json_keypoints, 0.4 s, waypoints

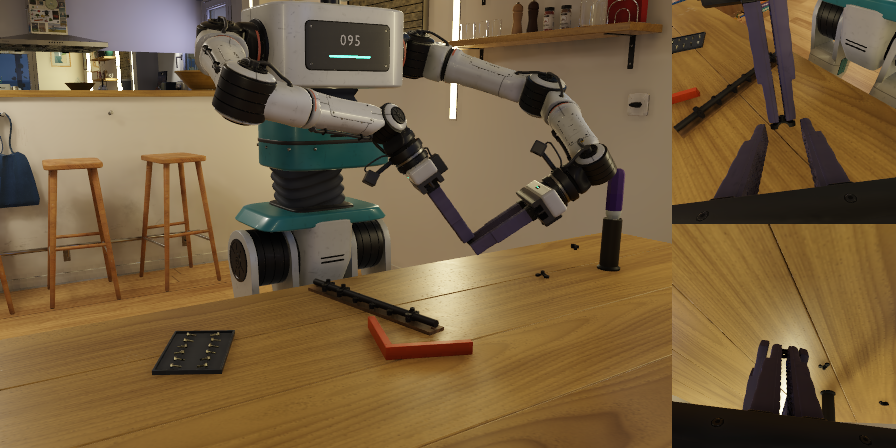R 394 104 117, 34 49 -81, -85 52 -5, 7. L 407 123 99, -46 -66 -59, -82 57 1, 41. Base. Camera 1261 -707 379, -84 51 -20, 52 86 0
{"right": {"points": [353.4, 45.5, 213.8, 405.8, 96.8, 117.8, 382.7, 110.8, 116.5]}, "left": {"points": [463.1, 202.1, 170.0, 382.3, 140.0, 99.6, 432.4, 105.3, 99.1]}, "base": [0.0, 0.0, 0.000]}

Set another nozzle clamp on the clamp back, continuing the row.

{"right": {"points": [349.6, 34.3, 218.9, 398.7, 86.2, 122.0, 381.7, 96.9, 121.2]}, "left": {"points": [464.6, 239.6, 202.7, 386.7, 182.1, 125.6, 436.9, 147.4, 124.9]}}
